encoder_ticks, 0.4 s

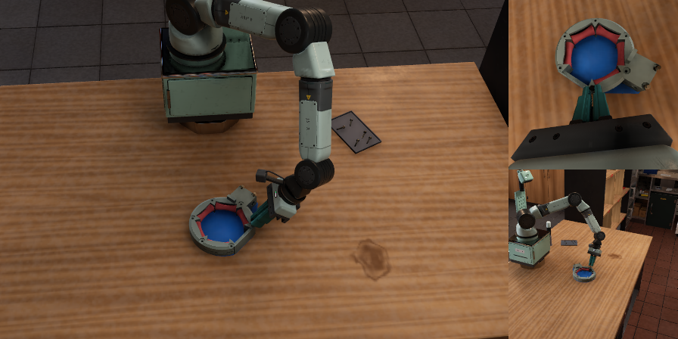R joints -43 67 -24 88 -8 48 -51, 459 91 54, -5 -56 -83, -100 6 2, 8. Camera 1486 -98 1429, -65 11 -75, 12 99 4
1554,2809,1779,3051,1962,2590,1467,8

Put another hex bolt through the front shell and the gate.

1555,2805,1779,3055,1962,2588,1465,0
